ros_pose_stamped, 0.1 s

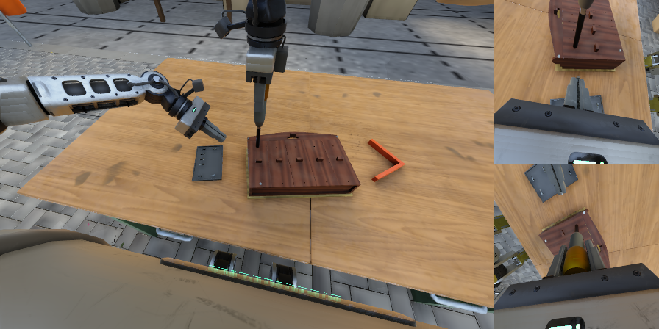R 464 52 994, 0 0 -100, 100 0 0, 34. L 449 164 865, 0 -74 -67, -100 0 0, 2. Base. Head 11 55. Camera 111 14 1230, 57 11 -82, 20 -98 0
right_pose: {position: {x: 0.4640, y: 0.0520, z: 0.9939}, orientation: {x: 0.707, y: 0.707, z: 0.000, w: 0.003}}
right_gripper: {position: 0.0340}
left_pose: {position: {x: 0.4491, y: 0.1637, z: 0.8647}, orientation: {x: 0.647, y: -0.647, z: 0.284, w: 0.286}}
left_gripper: {position: 0.0017}
base: {forward: 0.0000, left: 0.0000, turn_left: 0.000}
head: {pan: 0.197, tilt: 0.956}

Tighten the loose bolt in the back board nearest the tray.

right_pose: {position: {x: 0.4640, y: 0.0521, z: 0.9889}, orientation: {x: 0.707, y: 0.707, z: 0.000, w: 0.003}}
right_gripper: {position: 0.0246}
left_pose: {position: {x: 0.4494, y: 0.1637, z: 0.8645}, orientation: {x: 0.647, y: -0.647, z: 0.284, w: 0.286}}
left_gripper: {position: 0.0000}
